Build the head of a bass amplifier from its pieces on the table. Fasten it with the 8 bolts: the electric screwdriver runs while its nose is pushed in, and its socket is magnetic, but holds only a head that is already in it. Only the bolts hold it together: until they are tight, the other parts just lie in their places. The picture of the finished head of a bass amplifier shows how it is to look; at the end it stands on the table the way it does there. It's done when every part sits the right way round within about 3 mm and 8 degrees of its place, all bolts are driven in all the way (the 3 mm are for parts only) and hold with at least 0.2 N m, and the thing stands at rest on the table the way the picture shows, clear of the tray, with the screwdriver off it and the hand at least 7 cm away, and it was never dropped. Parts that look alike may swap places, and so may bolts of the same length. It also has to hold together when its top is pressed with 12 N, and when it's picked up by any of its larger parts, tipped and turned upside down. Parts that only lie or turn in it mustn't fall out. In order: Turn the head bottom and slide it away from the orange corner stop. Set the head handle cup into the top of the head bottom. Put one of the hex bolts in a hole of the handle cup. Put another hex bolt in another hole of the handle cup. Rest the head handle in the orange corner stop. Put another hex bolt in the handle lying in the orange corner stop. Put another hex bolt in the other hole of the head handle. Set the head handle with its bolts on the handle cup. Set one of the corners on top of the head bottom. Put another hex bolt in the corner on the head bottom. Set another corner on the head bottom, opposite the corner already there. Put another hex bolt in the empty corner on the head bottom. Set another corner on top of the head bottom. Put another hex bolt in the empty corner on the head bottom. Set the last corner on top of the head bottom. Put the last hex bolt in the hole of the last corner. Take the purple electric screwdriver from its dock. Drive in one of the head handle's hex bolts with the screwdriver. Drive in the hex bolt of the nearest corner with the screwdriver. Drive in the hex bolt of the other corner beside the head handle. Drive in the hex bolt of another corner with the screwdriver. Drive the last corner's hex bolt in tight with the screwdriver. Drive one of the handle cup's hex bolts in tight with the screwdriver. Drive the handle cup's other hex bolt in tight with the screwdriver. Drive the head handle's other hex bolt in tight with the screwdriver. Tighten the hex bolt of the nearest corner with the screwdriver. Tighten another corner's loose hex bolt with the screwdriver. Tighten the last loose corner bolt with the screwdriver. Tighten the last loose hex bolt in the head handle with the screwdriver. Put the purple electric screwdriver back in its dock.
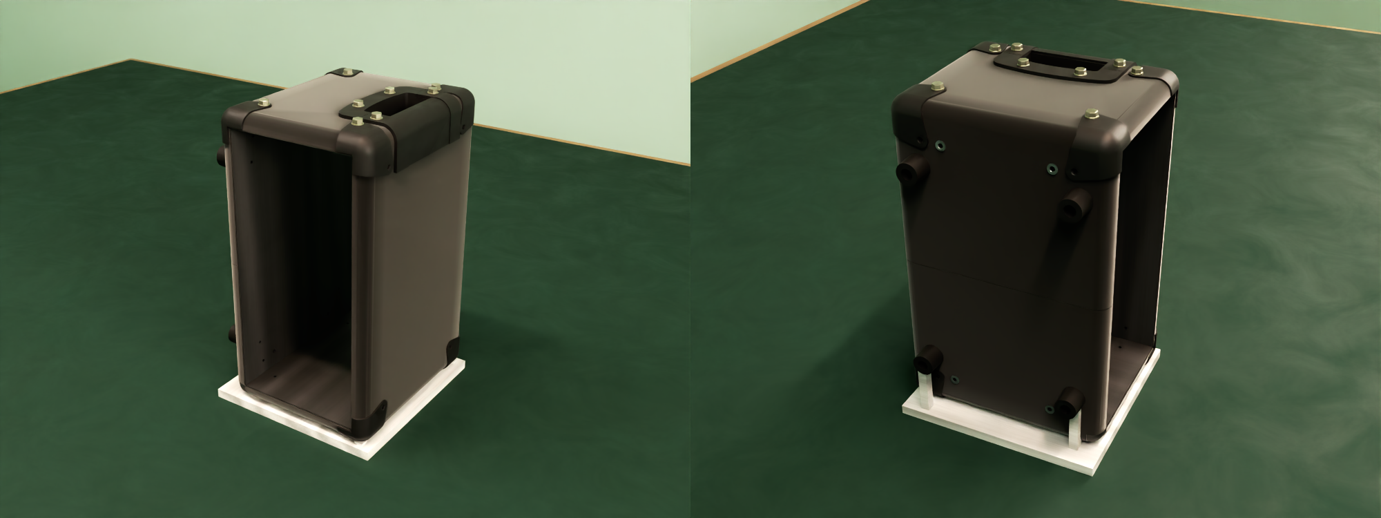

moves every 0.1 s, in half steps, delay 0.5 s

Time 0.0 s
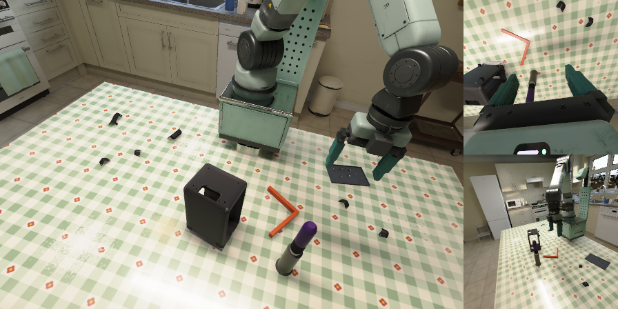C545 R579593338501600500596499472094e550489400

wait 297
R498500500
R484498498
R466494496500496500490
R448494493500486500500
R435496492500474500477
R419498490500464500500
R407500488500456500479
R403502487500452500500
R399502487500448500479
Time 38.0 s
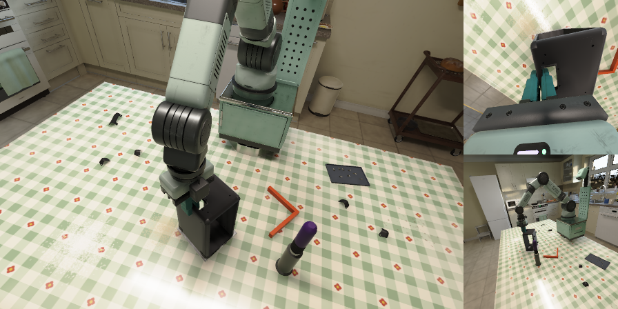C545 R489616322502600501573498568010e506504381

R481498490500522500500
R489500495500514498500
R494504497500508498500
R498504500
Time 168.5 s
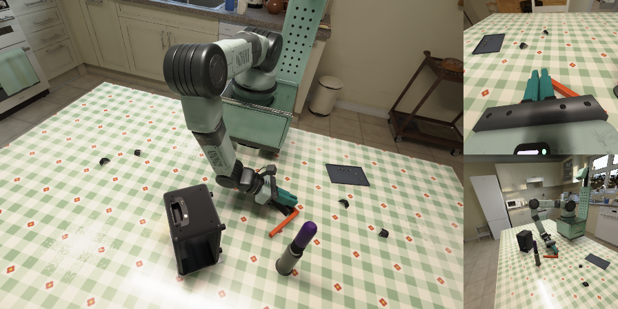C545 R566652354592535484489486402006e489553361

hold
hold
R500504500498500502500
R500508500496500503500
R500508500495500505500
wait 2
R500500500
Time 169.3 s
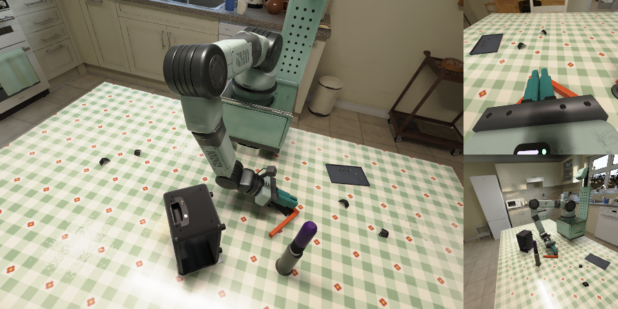C545 R566652354592535483488486402006e489553361

hold
hold
hold
hold
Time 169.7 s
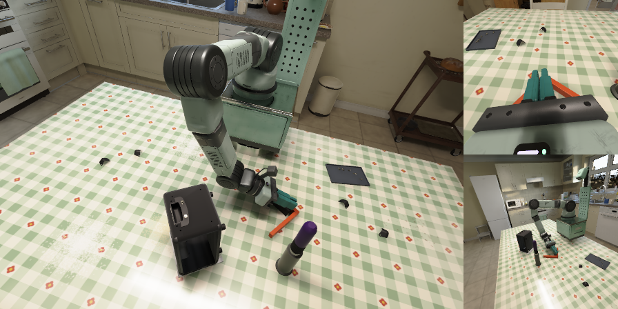C545 R566654354591537482488483402006e490554361

R500502500
R500502500498500502500
R500504500496500501500
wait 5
R500500500500500500514
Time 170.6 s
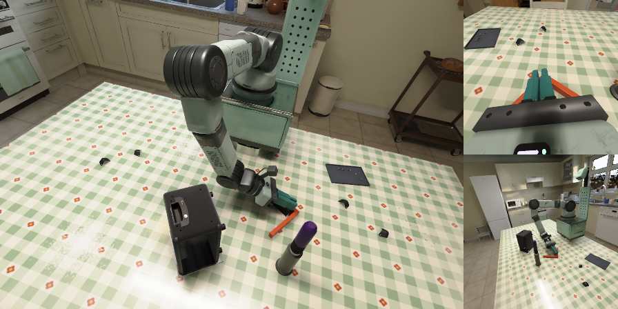C545 R566654354591537482488481403006e489554361

R500500500500500500505
hold
hold
hold
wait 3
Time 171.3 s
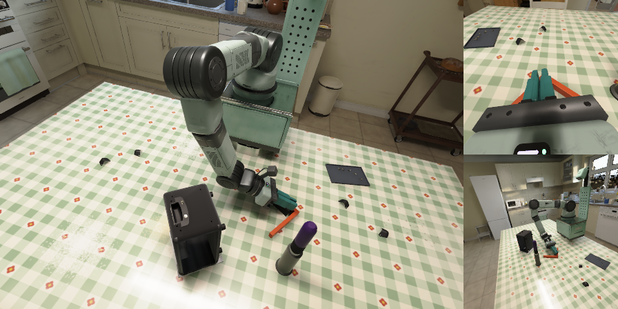C545 R566654354591537482488481403011e489554361

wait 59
R498494502
R494484503
R491472505
R491460507502500502500
R493454509507502509505
R498454516514506520500
R511462528520510531500
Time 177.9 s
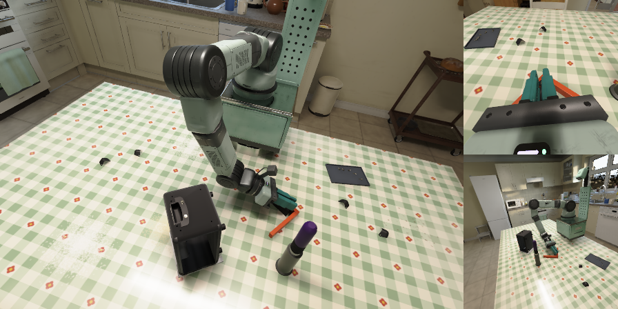C545 R566654354591537482488481403011e489554361

R523476541525510538500
R536486549531512542504
R546490550533512545500
R555492556534510547504
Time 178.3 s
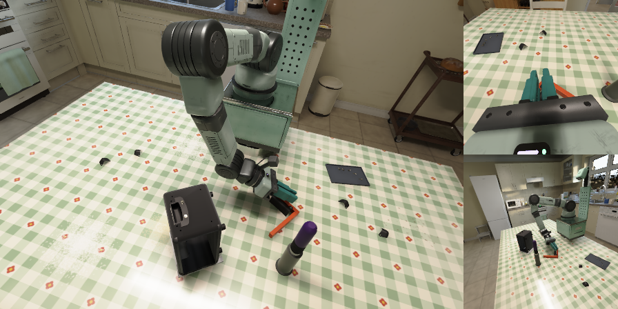C545 R564645356589542482488484402011e489544364

R563498559533506545500
R571500562527502540505
R577500560522498533500
R577504556515494524503
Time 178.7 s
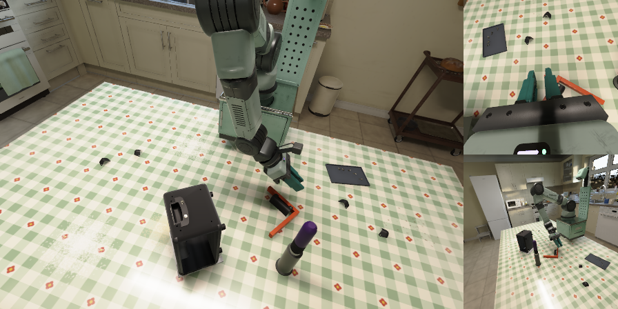C545 R570640364572568486482499402020e503524366

R581508557506486515500
R584512555498478502500
R580512555491472491500
R578516552487466478500
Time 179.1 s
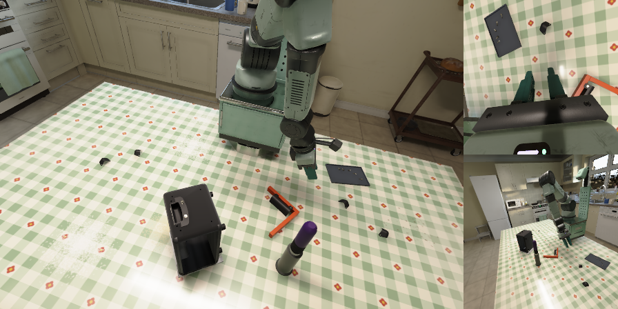C545 R584640377546589501477514404029e533510371

R576522550486462468500
R565526543488462464500
R554524537492464465500
R544522532496468467500
